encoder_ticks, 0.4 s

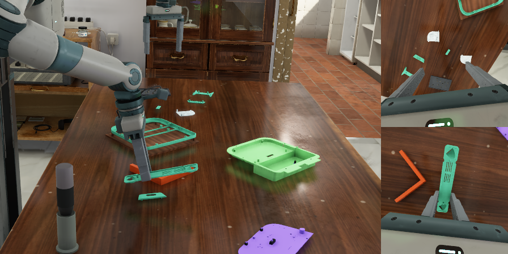R joints 52 84 -83 125 -123 59 50, 431 -469 72, 22 0 -97, 1 -100 0, 35. L joints 93 66 -97 130 -92 86 4, 455 329 232, 0 0 -100, -87 -49 0, 128. Torso joints 756. Base. Camera 487 -1757 654, 4 94 -33, 100 -3 4
2639,3003,1101,3467,647,2714,2613,35,3102,2798,945,3526,1000,3024,2090,128,756,0,0,2048

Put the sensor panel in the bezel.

2719,2870,1045,3536,623,2854,2220,29,3102,2799,945,3526,1000,3024,2089,128,756,0,0,2048
